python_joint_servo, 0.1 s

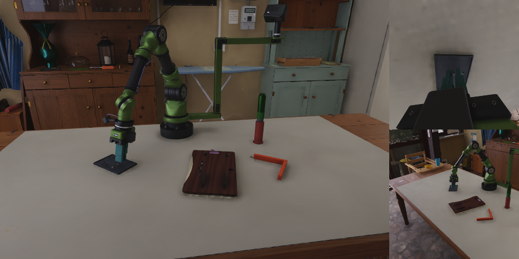R joints 31 26 -3 116 -21 36 -95, 319 -243 39, 4 -17 -98, 89 -45 11, 11. Camera 1257 -93 507, -92 14 -36, 15 99 0
arm.servo_j([0.543, 0.459, -0.046, 2.027, -0.366, 0.630, -1.663])
arm.gripper.move(0.011)

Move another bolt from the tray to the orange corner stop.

arm.servo_j([0.579, 0.473, -0.045, 2.025, -0.359, 0.610, -1.691])
